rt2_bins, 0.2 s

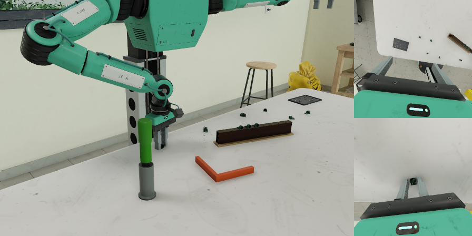R 375 -291 13, -1 0 -100, 20 -98 0, 25. L 499 488 461, 0 0 -100, 0 -100 0, 110. Base. Camera 1161 -896 500, -70 61 -36, 65 76 0

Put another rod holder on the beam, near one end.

0 128 128 128 128 128 128 255 128 128 128 128 128 128 0 128 128 128
